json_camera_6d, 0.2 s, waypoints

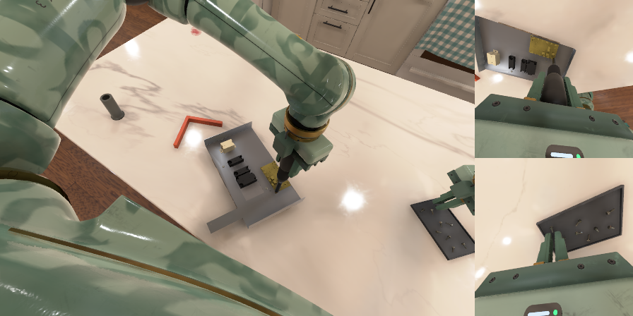R 556 126 597, -9 53 84, 4 85 -53, 7. L 109 13 474, -2 53 84, 51 73 -45, 35. Base. Head 28 58. Camera 600, 0 -53 -85
{"right": {"position": [0.556, 0.126, 0.597], "rotation": [0.996, 0.014, 0.093, 0.038, 0.847, -0.530], "gripper": 0.007}, "left": {"position": [0.109, 0.013, 0.474], "rotation": [0.861, -0.422, 0.283, 0.508, 0.732, -0.454], "gripper": 0.035}, "base": [0.000, 0.000, 0.000], "head": [0.490, 1.011]}

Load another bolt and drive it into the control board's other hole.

{"right": {"position": [0.556, 0.125, 0.597], "rotation": [0.996, 0.013, 0.093, 0.038, 0.847, -0.530], "gripper": 0.008}, "left": {"position": [0.109, 0.014, 0.474], "rotation": [0.861, -0.421, 0.284, 0.508, 0.732, -0.453], "gripper": 0.025}, "base": [0.000, 0.000, 0.000], "head": [0.489, 1.011]}
